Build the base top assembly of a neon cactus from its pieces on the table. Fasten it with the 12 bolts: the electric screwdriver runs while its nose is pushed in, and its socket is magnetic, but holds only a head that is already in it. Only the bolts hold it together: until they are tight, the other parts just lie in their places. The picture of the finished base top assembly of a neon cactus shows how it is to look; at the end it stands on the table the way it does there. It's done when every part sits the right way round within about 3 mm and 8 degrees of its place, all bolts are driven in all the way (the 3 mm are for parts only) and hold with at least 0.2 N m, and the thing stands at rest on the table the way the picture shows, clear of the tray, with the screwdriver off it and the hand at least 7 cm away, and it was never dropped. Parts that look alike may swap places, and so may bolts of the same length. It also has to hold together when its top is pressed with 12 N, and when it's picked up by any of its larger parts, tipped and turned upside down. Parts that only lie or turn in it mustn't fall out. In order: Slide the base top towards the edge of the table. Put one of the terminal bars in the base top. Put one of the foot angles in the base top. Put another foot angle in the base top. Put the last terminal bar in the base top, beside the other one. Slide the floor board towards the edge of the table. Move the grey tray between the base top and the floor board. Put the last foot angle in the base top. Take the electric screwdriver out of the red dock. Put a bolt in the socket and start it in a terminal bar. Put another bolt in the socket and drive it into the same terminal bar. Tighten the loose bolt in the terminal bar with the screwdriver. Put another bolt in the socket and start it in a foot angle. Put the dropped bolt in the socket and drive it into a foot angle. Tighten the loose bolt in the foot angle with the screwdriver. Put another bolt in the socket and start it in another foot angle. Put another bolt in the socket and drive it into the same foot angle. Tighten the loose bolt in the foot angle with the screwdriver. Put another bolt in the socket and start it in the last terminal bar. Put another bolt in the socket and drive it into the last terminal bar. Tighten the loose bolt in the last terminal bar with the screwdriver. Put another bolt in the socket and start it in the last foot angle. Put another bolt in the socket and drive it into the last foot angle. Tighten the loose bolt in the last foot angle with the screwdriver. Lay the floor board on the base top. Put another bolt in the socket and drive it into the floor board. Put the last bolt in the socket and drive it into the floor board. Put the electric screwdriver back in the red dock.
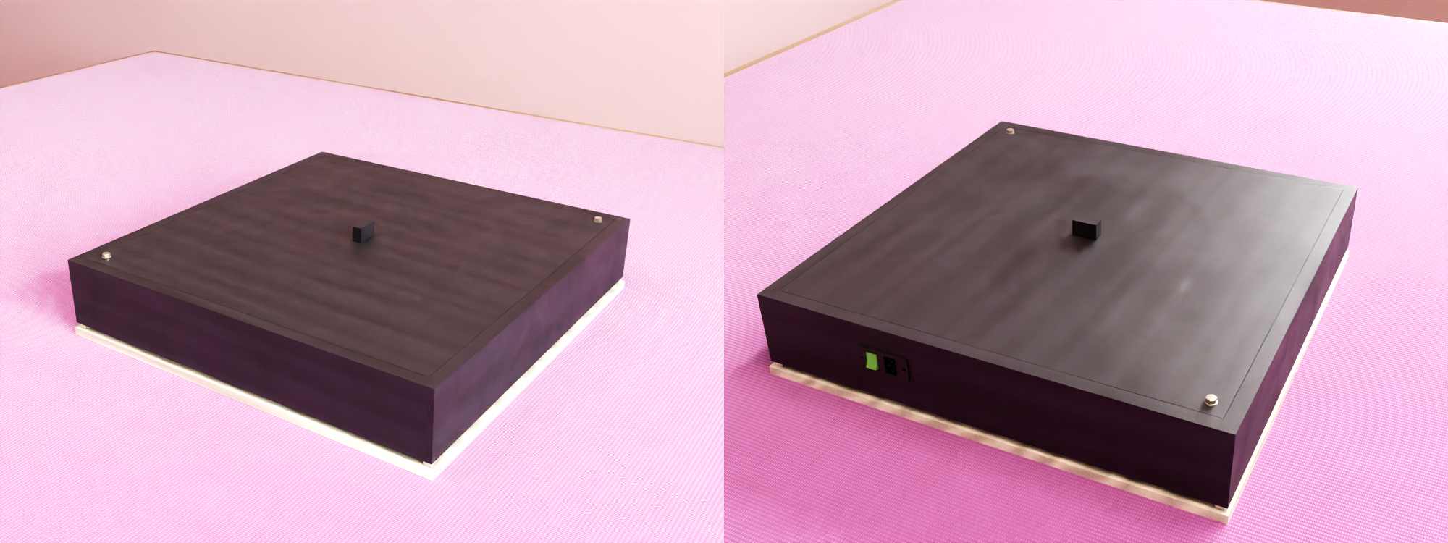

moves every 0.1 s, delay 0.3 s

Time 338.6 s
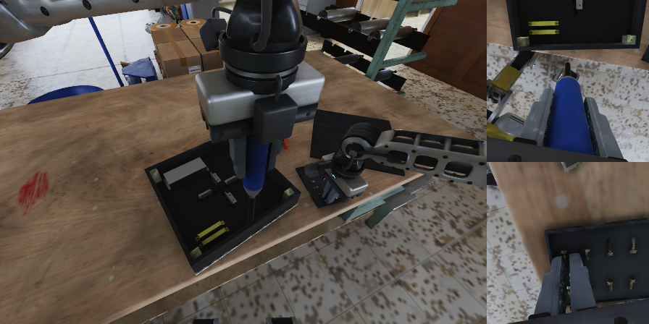C548 R558627328500600500465500594006e609551281 L502556298500600500594500533031e432513307 E499548

R499502500
R499501500501500500504
R500501500500500500504
hold
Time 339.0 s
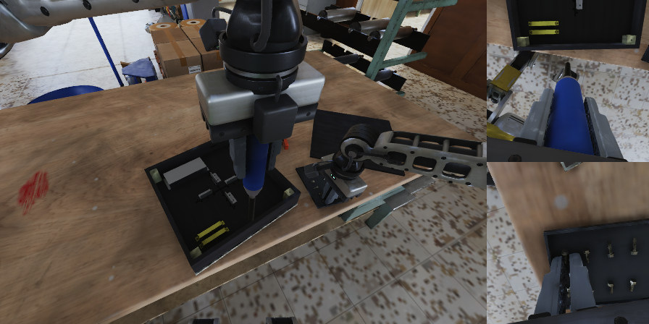C548 R558628328500600500465500594006e608551282 L502556298500600500594500533031e432513307 E499548

R500501499500500500497
hold
hold
hold
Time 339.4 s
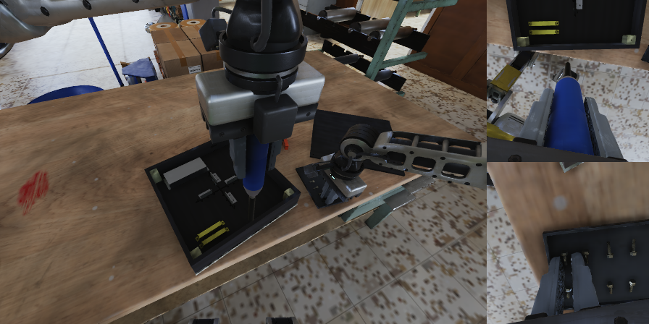C548 R558628329500600500465500594004e608551281 L502556298500600500594500533031e432513307 E499548

hold
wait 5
R499501499
R497502498
R495502497
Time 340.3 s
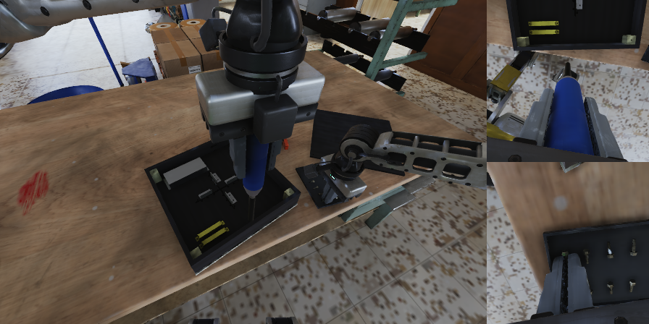C548 R558628328500600501465499594003e608551281 L502556298500600500594500533031e432513307 E499548

R493502497
hold
R496501498500500500495
hold
